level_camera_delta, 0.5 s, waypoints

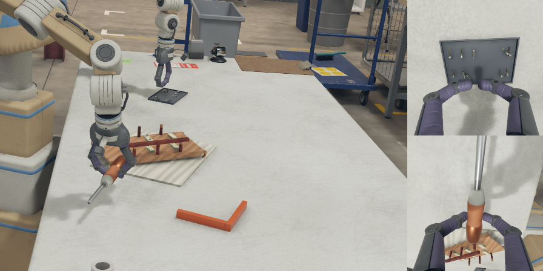R -154 672 1449, 6 95 29, -98 0 21, 23, tips 0 -20 145, 0 19 145. L -80 709 2285, 0 100 1, -32 1 -95, 9, tips 0 13 130, 0 -12 130. Base. Camera 739, 3 36 93, 100 -9 0

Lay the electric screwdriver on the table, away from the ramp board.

R500542499500500500485t500521491i500468484 L500500500500500500501t500500500i500500500 B500500500
